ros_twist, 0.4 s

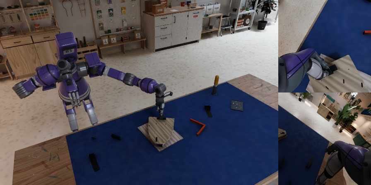R 497 -33 414, 0 0 -100, 100 0 0, 96, tips 15 -12 123, 21 106 124, 4 106 125, -13 107 122. L 552 550 102, 52 -29 -80, 73 -34 60, 0, tips 15 -39 124, 24 -50 125, 7 -53 125, -10 -43 56. Base. Camera 1595 -81 1104, -77 33 -54, 43 90 -5

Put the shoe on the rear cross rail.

right_twist: {linear: {x: 0.000, y: 0.000, z: 0.000}, angular: {x: 0.00, y: 0.00, z: 0.00}}
right_gripper: {position: 0.096}
right_thumb: {thumb_x: 0.000, thumb_y: 0.000, thumb_z: 0.000}
right_index: {index_x: 0.000, index_y: 0.000, index_z: 0.000}
right_middle: {middle_x: 0.000, middle_y: 0.000, middle_z: 0.000}
right_ring: {ring_x: 0.000, ring_y: 0.000, ring_z: 0.000}
left_twist: {linear: {x: 0.000, y: 0.001, z: -0.010}, angular: {x: 0.00, y: 0.00, z: 0.00}}
left_gripper: {position: 0.000}
left_thumb: {thumb_x: 0.000, thumb_y: 0.000, thumb_z: 0.000}
left_index: {index_x: 0.000, index_y: 0.000, index_z: 0.000}
left_middle: {middle_x: 0.000, middle_y: 0.000, middle_z: 0.000}
left_ring: {ring_x: 0.000, ring_y: 0.000, ring_z: 0.000}
cmd_vel: {linear: {x: 0.000, y: 0.000}, angular: {z: 0.000}}
